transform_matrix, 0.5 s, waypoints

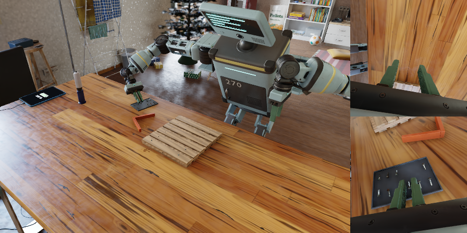R 345 -557 22, 26 77 -58, 95 -32 1, 12. L 432 279 267, -1 0 -100, 100 -4 -1, 41. Base. Camera 1392 498 818, -68 -51 -53, -60 80 1
right matrix: 0.180 0.947 0.265 0.345 0.548 -0.320 0.773 -0.557 0.817 0.006 -0.577 0.022; gripper: 0.012
left matrix: 0.039 0.999 -0.006 0.432 0.999 -0.039 -0.005 0.279 -0.005 -0.006 -1.000 0.267; gripper: 0.041
base: 0.000 0.000 0.000

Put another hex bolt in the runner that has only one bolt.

right matrix: 0.181 0.947 0.265 0.345 0.549 -0.321 0.772 -0.557 0.816 0.006 -0.578 0.017
left matrix: 0.038 0.999 -0.005 0.432 0.999 -0.038 -0.004 0.279 -0.004 -0.005 -1.000 0.267
